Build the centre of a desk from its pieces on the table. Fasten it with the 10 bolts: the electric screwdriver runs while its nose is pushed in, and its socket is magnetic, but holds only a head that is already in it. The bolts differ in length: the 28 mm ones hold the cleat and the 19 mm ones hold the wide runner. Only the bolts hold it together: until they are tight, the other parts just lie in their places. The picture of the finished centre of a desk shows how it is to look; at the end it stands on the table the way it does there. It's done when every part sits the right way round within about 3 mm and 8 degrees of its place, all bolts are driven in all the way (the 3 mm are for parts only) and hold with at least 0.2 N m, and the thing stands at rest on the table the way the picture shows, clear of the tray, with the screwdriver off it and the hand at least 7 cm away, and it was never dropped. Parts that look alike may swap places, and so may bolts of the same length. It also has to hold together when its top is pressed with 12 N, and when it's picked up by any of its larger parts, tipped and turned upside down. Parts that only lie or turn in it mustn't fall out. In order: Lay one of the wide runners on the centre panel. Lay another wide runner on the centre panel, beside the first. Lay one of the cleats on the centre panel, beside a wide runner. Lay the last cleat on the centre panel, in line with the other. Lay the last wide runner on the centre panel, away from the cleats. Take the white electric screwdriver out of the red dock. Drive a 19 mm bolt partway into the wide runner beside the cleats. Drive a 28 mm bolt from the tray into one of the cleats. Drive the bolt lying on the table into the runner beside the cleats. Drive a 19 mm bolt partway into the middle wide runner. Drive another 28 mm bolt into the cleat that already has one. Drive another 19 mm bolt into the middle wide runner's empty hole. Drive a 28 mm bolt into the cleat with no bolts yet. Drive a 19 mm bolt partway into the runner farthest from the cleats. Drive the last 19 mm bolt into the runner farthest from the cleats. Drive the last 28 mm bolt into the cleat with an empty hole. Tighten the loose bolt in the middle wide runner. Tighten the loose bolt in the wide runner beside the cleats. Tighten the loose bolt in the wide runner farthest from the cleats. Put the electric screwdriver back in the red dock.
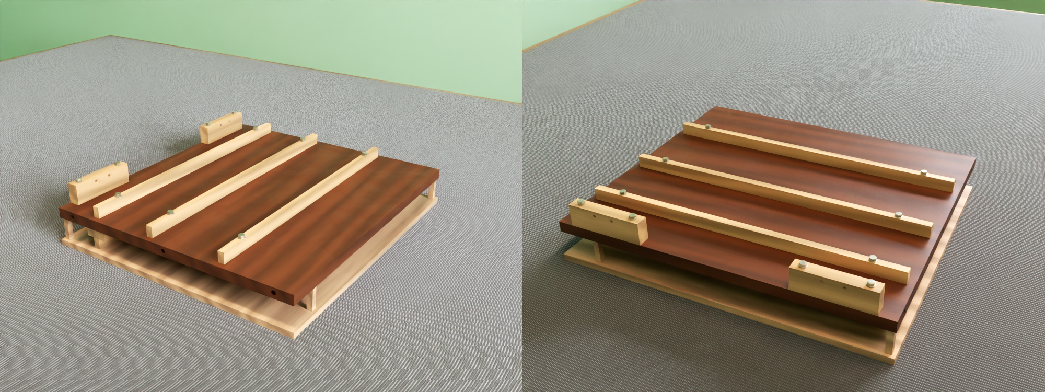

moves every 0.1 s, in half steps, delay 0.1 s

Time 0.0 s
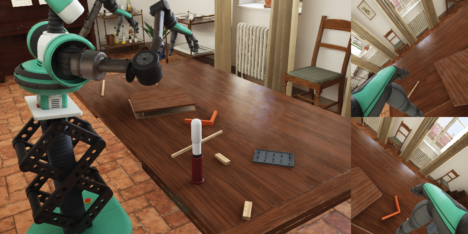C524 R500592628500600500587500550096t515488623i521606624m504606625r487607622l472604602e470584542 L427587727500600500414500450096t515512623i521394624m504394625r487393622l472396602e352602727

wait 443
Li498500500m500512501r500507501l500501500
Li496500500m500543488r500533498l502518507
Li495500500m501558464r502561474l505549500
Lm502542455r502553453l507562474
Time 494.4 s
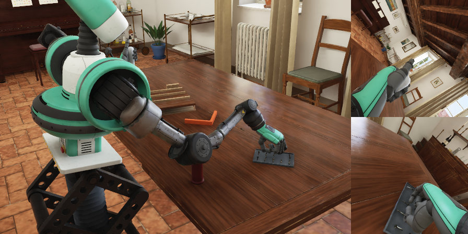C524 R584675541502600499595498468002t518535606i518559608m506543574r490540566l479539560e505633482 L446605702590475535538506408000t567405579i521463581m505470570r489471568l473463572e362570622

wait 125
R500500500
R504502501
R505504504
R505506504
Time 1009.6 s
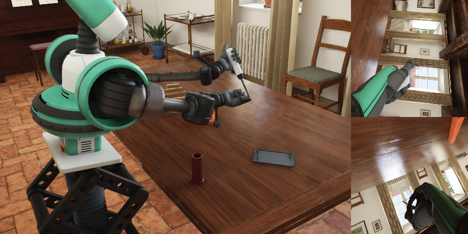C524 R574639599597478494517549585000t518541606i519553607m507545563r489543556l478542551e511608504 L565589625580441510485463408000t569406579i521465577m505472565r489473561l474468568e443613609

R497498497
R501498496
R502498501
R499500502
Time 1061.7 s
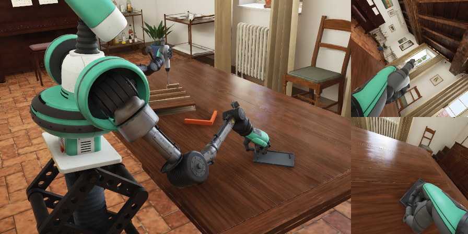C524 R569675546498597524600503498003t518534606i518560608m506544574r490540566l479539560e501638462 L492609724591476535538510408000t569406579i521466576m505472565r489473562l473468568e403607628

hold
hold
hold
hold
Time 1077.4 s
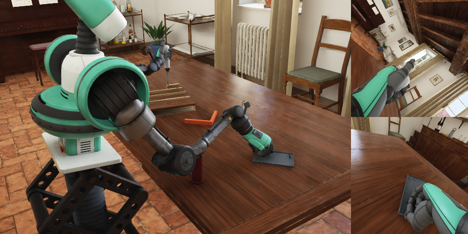C524 R575678546510597523588502452000t518541605i519554606m507545563r490543556l478542551e493641482 L492609724591476534538510408000t569406579i521466576m505472565r489473562l473469568e402607628

hold
hold
hold
hold
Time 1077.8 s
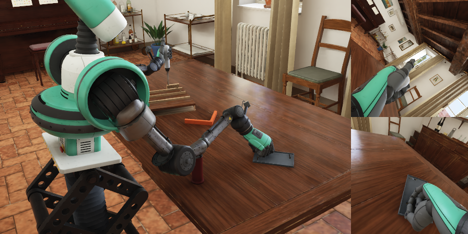C524 R575678546510597523588502452000t518541605i519554606m507545563r490543556l478542551e492641482 L492609724591476534538510408000t569406579i521466576m505472565r489473562l473469568e402607628

hold
hold
Rt501513492
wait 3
R498502499 L501508498
R498494499e507496492 L503500499
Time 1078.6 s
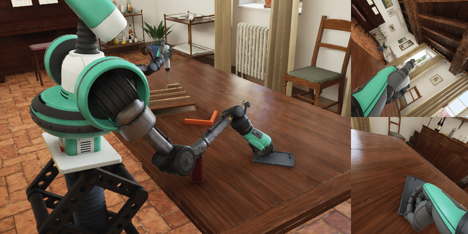C524 R575678546510597523588502452000t518541605i519554606m507545563r490543556l478542551e492641482 L492609724591476534538510408000t569406579i521466576m505472565r489473562l473469568e402607628

R500486500i503486491 L503486499
R499478502e514492490 L500472500
R499484502 L497466501
R499490497 L496464501
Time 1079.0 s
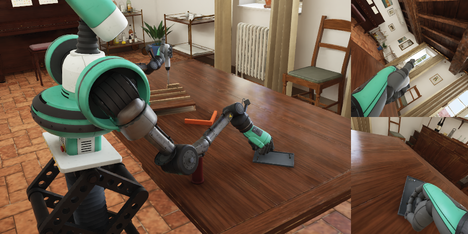C524 R574675546510597522588502452000t518541605i519553607m507545563r490543556l478542551e494640481 L493607725591476534537510408000t569406579i521466576m505472565r489473561l473469568e401607628

L499482496
L499494497
hold
hold
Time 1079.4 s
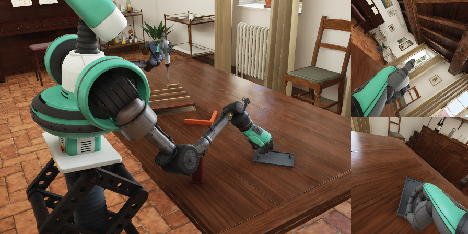C524 R574675546509597523588503452000t518541605i519553607m507545563r490543556l478542551e495640480 L492603724591475534537510408000t569406579i521466576m505472565r489473561l473469568e400605628

R500500500
Ri503487490
hold
L500498500
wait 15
Ri503486490
hold
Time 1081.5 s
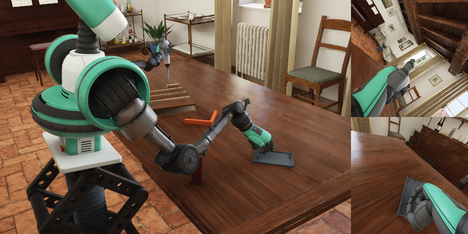C524 R574675546509597522588503452000t518541605i519553607m507545563r490543556l478542551e495640480 L492603724591475534537510408000t569406579i521466576m505472565r489473561l473469568e400605628

hold
hold
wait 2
L501498498
R501492498 L504498489498500499500
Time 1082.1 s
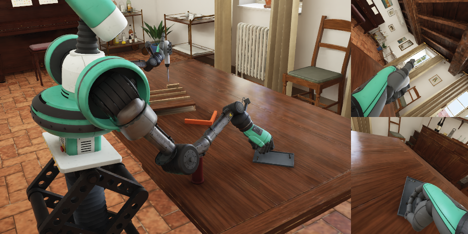C524 R574675546509597522588503452000t518541605i519553607m507545563r490543556l478542551e495640480 L492603724591475534537510408000t569406579i521466576m505472565r489473561l473469568e400605628

R500486500503498499500e511496487 L511498476496500499500
R500476506505492498500e519492477 L522498457493498495500
R500470513510488497500e521492471 L534498436491496490500
R501466522515482495500 L542502417488496487500
